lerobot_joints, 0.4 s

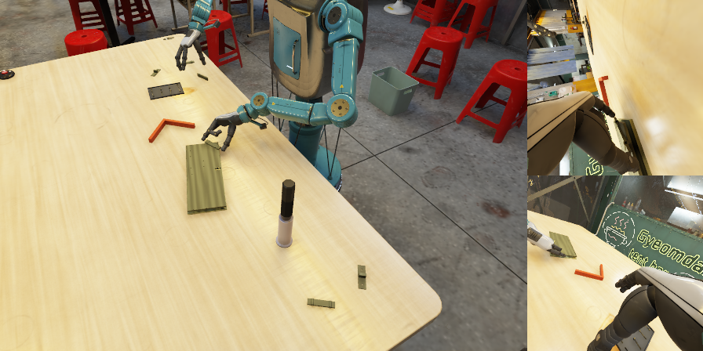R joints 83 74 -93 127 48 -31 56, 468 -204 133, 7 34 -94, 92 33 19, 96, tips 15 -12 123, 21 106 124, 4 106 125. L joints 38 45 -62 110 -8 -42 -3, 556 185 28, 75 33 -57, -40 91 0, 55, tips 15 1 125, 15 -95 126, 6 -44 75. Torso joints 254. Base. Camera 883 1118 833, -35 -61 -71, -87 49 1
{"right_j1.pos": 83.1, "right_j2.pos": 74.3, "right_j3.pos": -93.3, "right_j4.pos": 127.3, "right_j5.pos": 47.7, "right_j6.pos": -30.7, "right_j7.pos": 56.5, "right_grip.pos": 100, "right_thumb_x.pos": 15.1, "right_thumb_y.pos": -12.0, "right_thumb_z.pos": 123.1, "right_index_x.pos": 21.2, "right_index_y.pos": 105.7, "right_index_z.pos": 124.2, "right_middle_x.pos": 4.1, "right_middle_y.pos": 106.2, "right_middle_z.pos": 125.3, "left_j1.pos": 38.4, "left_j2.pos": 45.0, "left_j3.pos": -61.6, "left_j4.pos": 110.0, "left_j5.pos": -7.9, "left_j6.pos": -41.8, "left_j7.pos": -2.5, "left_grip.pos": 58, "left_thumb_x.pos": 15.2, "left_thumb_y.pos": 1.1, "left_thumb_z.pos": 124.7, "left_index_x.pos": 15.2, "left_index_y.pos": -94.8, "left_index_z.pos": 125.6, "left_middle_x.pos": 6.4, "left_middle_y.pos": -43.8, "left_middle_z.pos": 74.5, "t1.pos": 254.4, "forward.pos": 0.0, "left.pos": 0.0, "turn_left.pos": 0.0}

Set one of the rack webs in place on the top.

{"right_j1.pos": 83.1, "right_j2.pos": 74.3, "right_j3.pos": -93.3, "right_j4.pos": 127.3, "right_j5.pos": 47.7, "right_j6.pos": -30.7, "right_j7.pos": 56.5, "right_grip.pos": 100, "right_thumb_x.pos": 15.0, "right_thumb_y.pos": -11.9, "right_thumb_z.pos": 123.1, "right_index_x.pos": 21.2, "right_index_y.pos": 105.6, "right_index_z.pos": 124.3, "right_middle_x.pos": 4.0, "right_middle_y.pos": 106.1, "right_middle_z.pos": 125.3, "left_j1.pos": 38.3, "left_j2.pos": 44.9, "left_j3.pos": -61.6, "left_j4.pos": 109.8, "left_j5.pos": -8.1, "left_j6.pos": -41.7, "left_j7.pos": -2.5, "left_grip.pos": 50, "left_thumb_x.pos": 15.2, "left_thumb_y.pos": -5.9, "left_thumb_z.pos": 124.7, "left_index_x.pos": 15.2, "left_index_y.pos": -87.3, "left_index_z.pos": 125.6, "left_middle_x.pos": 6.1, "left_middle_y.pos": -43.9, "left_middle_z.pos": 73.8, "t1.pos": 254.5, "forward.pos": 0.1, "left.pos": 0.1, "turn_left.pos": 0.0}
